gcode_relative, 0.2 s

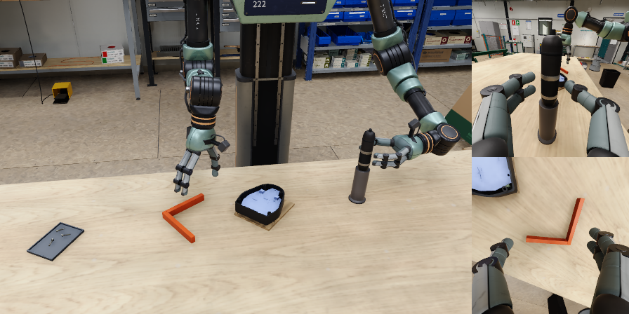R 395 -268 112, 13 -12 -99, 72 -67 17, 120, tips 0 -69 146, 12 68 146, -12 68 146. L 384 196 150, 19 -98 0, -98 -19 0, 46, tips 0 31 145, 12 -31 146, -12 -31 146. Base. Camera 1281 -291 720, -85 11 -52, 13 99 0

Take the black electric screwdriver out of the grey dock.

T1 G91 G1 X0.0 Y0.0 Z0.0 A0.0 B0.0 C0.0 S120.0
T2 G91 G1 X0.8 Y-9.0 Z-1.1 A0.0 B0.0 C0.0 S37.7
T2 M100 (thumb) 0.0 -1.8 0.3
T2 M100 (index) 0.0 1.0 0.3
T2 M100 (middle) 0.0 1.0 0.3
